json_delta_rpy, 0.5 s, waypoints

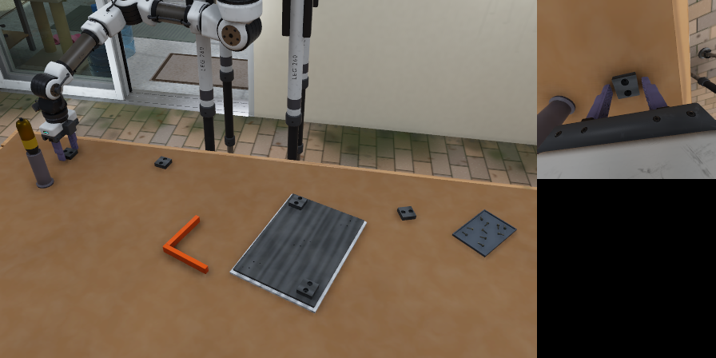R 495 -495 776, 0 0 -100, -99 15 0, 52. Base. Camera 1562 315 1671, -75 -13 -64, -18 98 1

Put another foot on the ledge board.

{"arm": {"position": {"x": -0.1, "y": -0.1, "z": -1.8}, "rotation": {"roll": -0.2, "pitch": 0.0, "yaw": 0.1}, "grip": 0.11}, "base": {"forward": 0.1, "left": 0.3, "turn_left": 0.0}}
